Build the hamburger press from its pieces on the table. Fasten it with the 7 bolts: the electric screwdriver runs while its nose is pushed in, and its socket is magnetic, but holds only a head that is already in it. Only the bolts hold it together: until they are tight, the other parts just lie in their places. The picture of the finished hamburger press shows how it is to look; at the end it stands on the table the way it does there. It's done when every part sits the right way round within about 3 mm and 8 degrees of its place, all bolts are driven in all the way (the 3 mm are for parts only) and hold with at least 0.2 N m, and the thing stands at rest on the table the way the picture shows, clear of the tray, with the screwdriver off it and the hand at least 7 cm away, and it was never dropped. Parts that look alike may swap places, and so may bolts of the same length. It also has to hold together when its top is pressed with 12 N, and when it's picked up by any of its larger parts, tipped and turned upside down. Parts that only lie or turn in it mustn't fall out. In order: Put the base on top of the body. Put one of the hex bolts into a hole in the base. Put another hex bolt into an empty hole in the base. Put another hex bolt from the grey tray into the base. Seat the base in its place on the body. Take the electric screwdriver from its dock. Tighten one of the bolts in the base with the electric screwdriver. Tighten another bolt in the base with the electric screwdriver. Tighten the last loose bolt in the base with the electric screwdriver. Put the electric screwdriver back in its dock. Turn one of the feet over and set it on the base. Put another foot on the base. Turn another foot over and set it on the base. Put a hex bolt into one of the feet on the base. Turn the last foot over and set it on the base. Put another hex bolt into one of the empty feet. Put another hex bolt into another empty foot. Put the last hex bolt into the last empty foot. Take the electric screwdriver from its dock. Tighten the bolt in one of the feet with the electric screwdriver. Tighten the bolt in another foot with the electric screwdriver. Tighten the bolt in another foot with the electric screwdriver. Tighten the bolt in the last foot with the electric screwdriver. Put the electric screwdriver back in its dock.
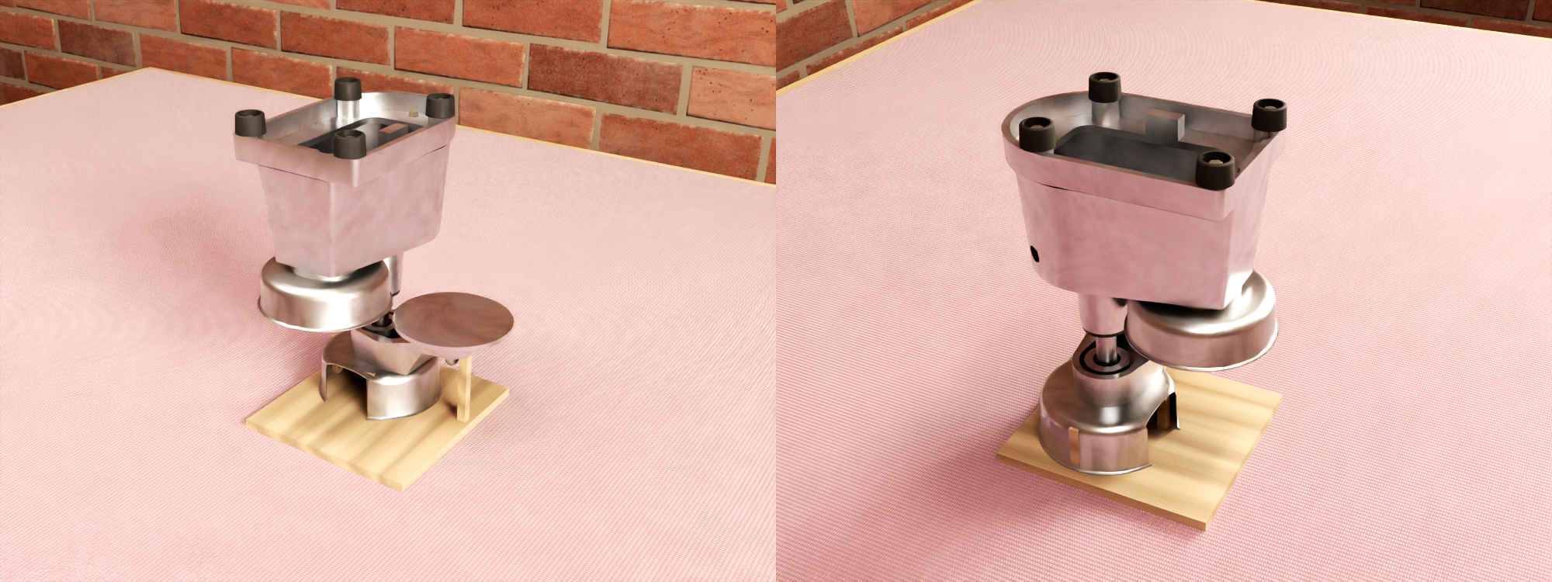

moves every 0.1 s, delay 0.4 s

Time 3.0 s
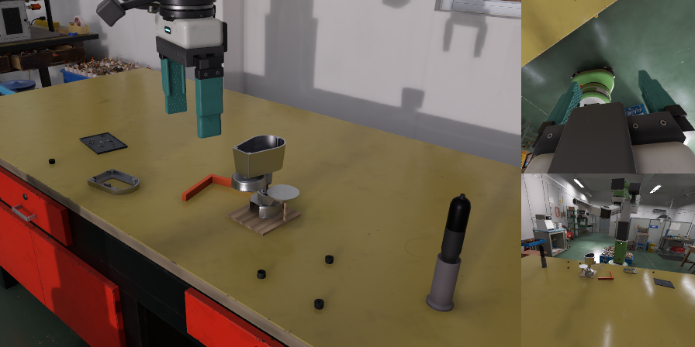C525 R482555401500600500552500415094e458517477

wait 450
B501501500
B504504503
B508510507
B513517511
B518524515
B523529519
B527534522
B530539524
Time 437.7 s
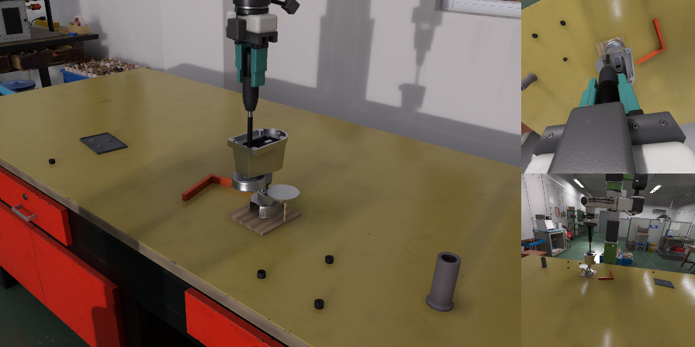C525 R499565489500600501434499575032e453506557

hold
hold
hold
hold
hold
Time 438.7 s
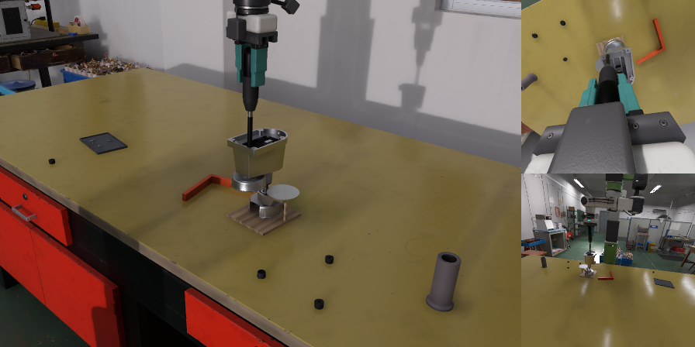C525 R499565489500600501434499575032e453506557

hold
hold
hold
hold
hold
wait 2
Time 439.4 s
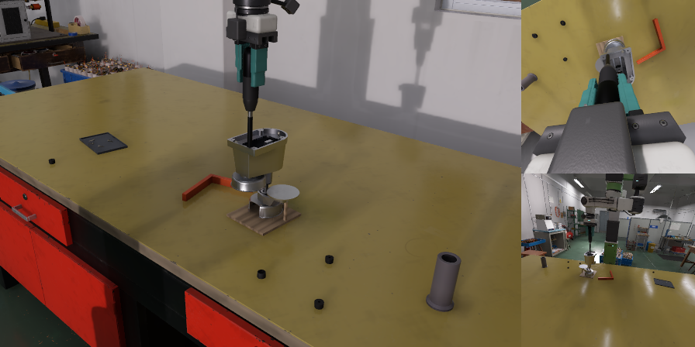C525 R499565489500600501434499575032e453506557

hold
hold
hold
hold
hold
hold
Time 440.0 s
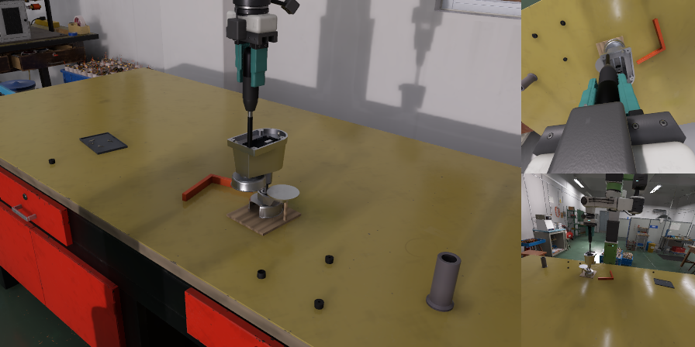C525 R499565489500600501434499575032e453506557

hold
hold
R500499499
R500498499
R500498500
hold
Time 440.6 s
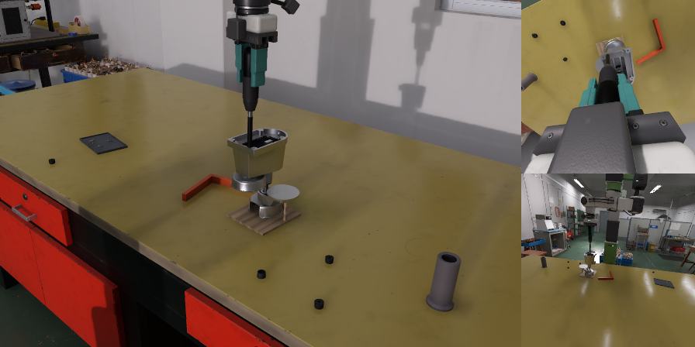C525 R499565489500600501434499575032e453506557

hold
R499499500
R499500500
R499501501
hold
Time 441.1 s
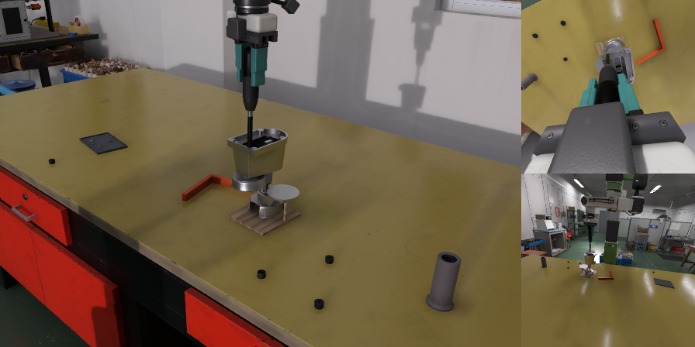C525 R499565489500600500434499575032e453506557

R500500500
Re502497500
hold
hold
hold
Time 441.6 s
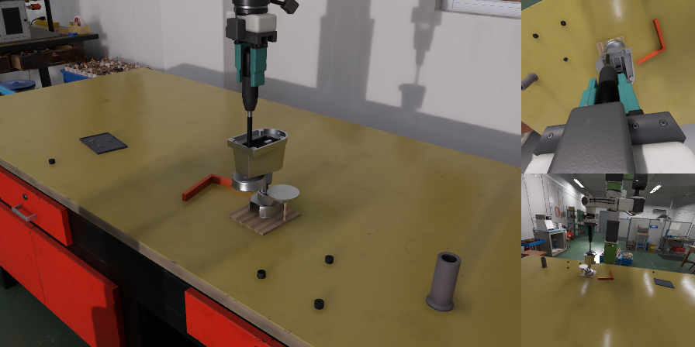C525 R499565489500600500434500575032e452506557

hold
hold
hold
hold
hold
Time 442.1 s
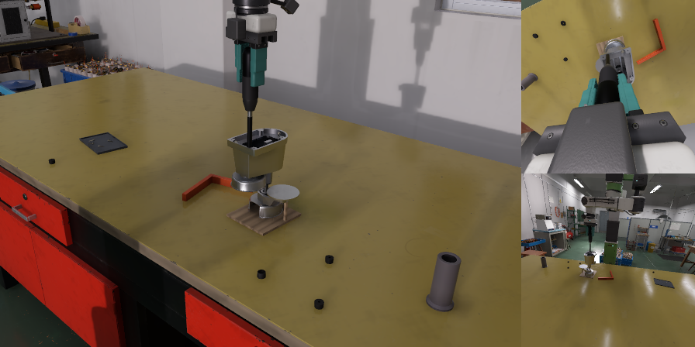C525 R499565489500600500434500575032e452506557

hold
hold
hold
hold
hold
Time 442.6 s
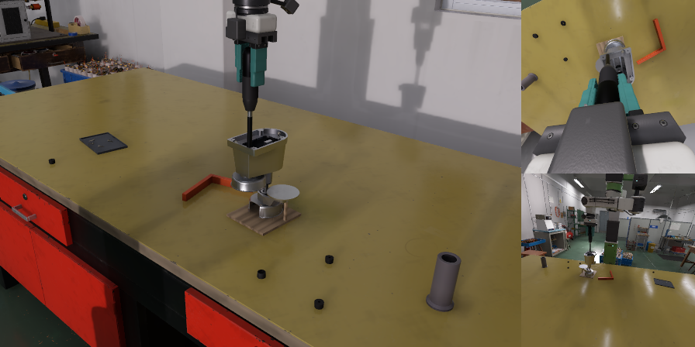C525 R499565489500600500434500575032e452506557

hold
hold
hold
hold
hold
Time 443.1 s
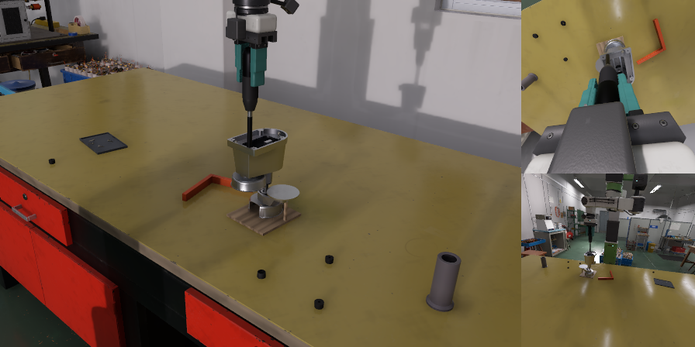C525 R499565489500600500434500575032e452506557

hold
hold
hold
hold
hold
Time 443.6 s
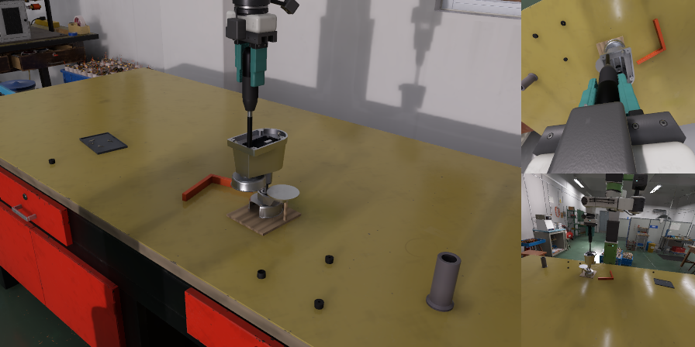C525 R499565489500600500434500575032e452506557

hold
hold
hold
hold
hold
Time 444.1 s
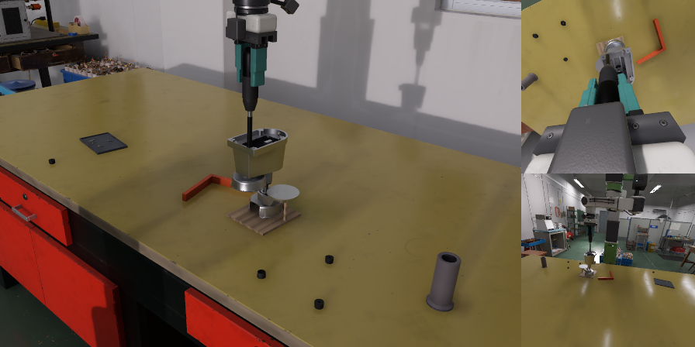C525 R499565489500600500434500575032e452506557

hold
hold
hold
hold
hold
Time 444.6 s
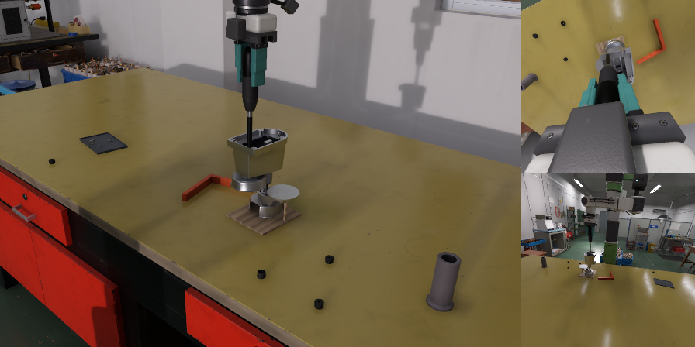C525 R499565489500600500434500575032e452506557

R500499500
R500498500
R501498499
hold
R501499499
hold
R500500499
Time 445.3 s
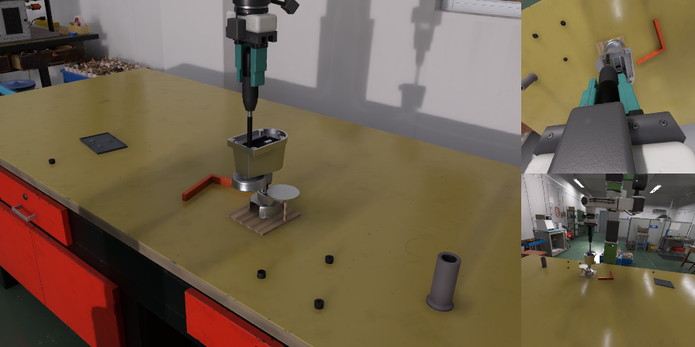C525 R499565489500600500434500575032e452505557

R500501499
hold
hold
hold
hold
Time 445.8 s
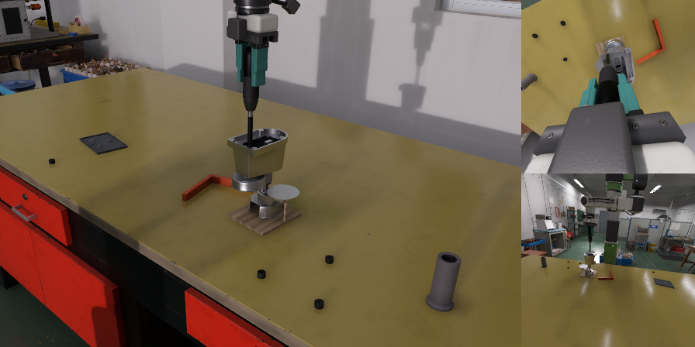C525 R499565489499600501434499575032e453505557

hold
hold
hold
hold
hold
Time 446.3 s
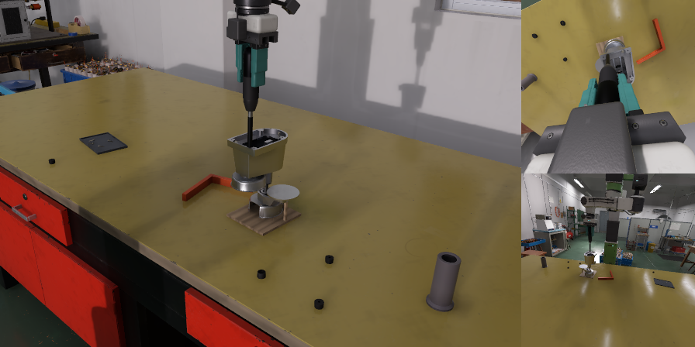C525 R499565489499600501434499575032e453505557

hold
hold
hold
hold
hold
